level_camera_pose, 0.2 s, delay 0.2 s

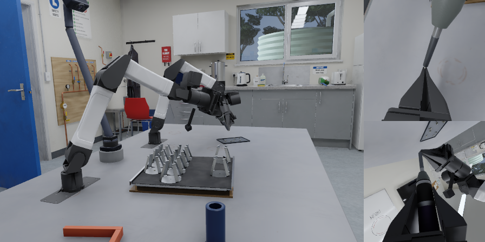R 143 163 1153, 73 25 63, -59 -22 78, 33. L 209 249 1239, 16 78 -61, -91 36 22, 1. Camera 344, 0 16 99, 100 3 0
R536541538573525563441478578033 L552562560516578439409536522001

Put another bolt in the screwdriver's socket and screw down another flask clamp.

R536541538574525563441478578023 L552562560516578439409536522000
